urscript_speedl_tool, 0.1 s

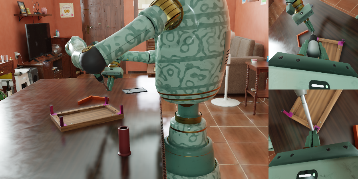R -147 377 1461, -19 81 -56, -94 2 34, 2. L -196 258 1325, 27 67 69, 51 51 -69, 32. Base. Camera 483, -1 26 97, 100 3 0

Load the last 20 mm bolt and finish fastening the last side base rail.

speedl(in_tool([0.004, -0.001, 0.013, 0.03, -0.04, -0.03]), a=5) # right
rq_move(219) # right
speedl(in_tool([0.000, 0.000, 0.000, 0.00, 0.00, 0.00]), a=5) # left
rq_move(203) # left
set_base([0.000, 0.000, 0.00])
